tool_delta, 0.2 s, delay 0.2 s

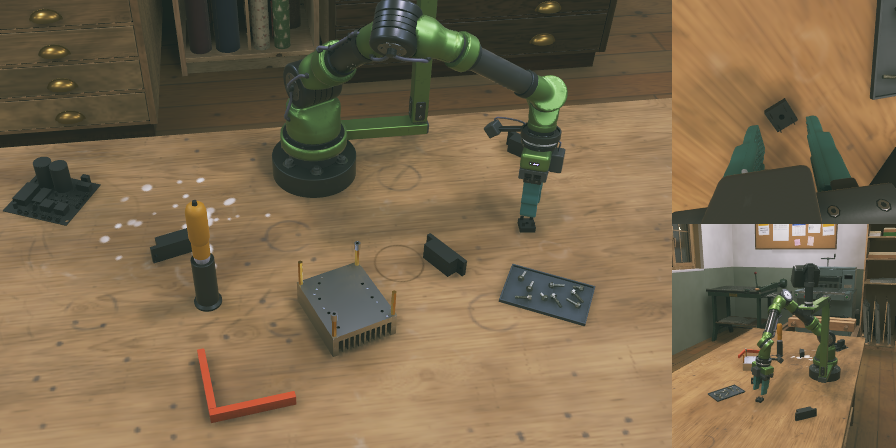R 362 1012 1211, 0 99 -14, -33 -13 -94, 43. Camera 1070, 0 66 75, 100 0 0

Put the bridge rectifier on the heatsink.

R500501509512497470500
